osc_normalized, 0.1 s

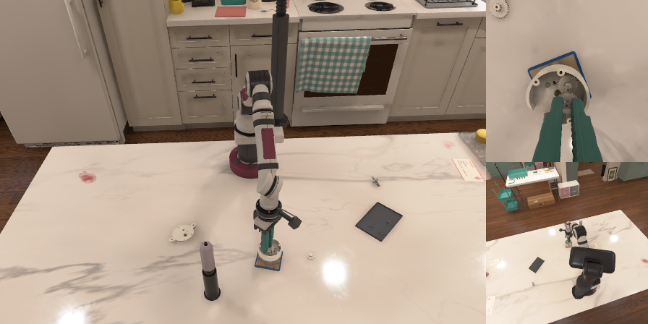R 460 27 75, 1 0 -100, 75 -66 1, 9. Camera 1133 -48 964, -77 1 -64, 3 100 -2

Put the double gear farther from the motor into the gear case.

[-0.009, -0.001, -0.012, 0.000, 0.000, 0.000, 1.00]
